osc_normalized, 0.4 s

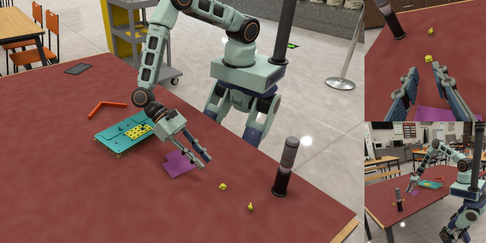R 534 178 66, -7 84 -54, 100 7 -1, 29. Base. Camera 1086 568 671, -63 -54 -56, -65 76 -1

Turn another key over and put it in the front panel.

[0.002, 0.331, -0.123, 0.266, -0.003, 0.021, 0.58, 0.000, 0.000, 0.000]
